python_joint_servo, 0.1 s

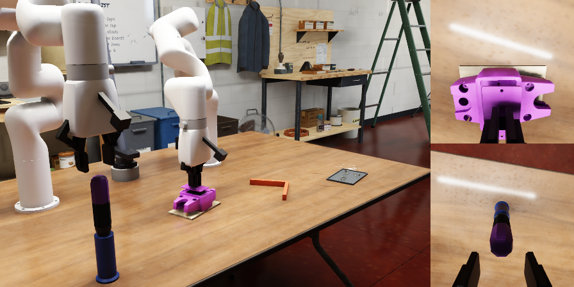R joints 25 7 -28 103 4 70 -13, 569 -344 263, 0 0 -100, 15 -99 0, 50. L joints 108 26 -68 127 34 48 34, 403 16 96, 0 0 -100, 27 -96 0, 7. Camera 1303 -649 472, -75 62 -24, 64 77 -2
right.servo_j([0.429, 0.125, -0.485, 1.806, 0.064, 1.225, -0.230])
right.gripper.move(0.050)
left.servo_j([1.883, 0.449, -1.189, 2.213, 0.585, 0.834, 0.590])
left.gripper.move(0.007)

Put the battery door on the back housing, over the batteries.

right.servo_j([0.429, 0.126, -0.485, 1.805, 0.065, 1.226, -0.230])
right.gripper.move(0.051)
left.servo_j([1.885, 0.449, -1.191, 2.223, 0.589, 0.824, 0.592])
left.gripper.move(0.000)
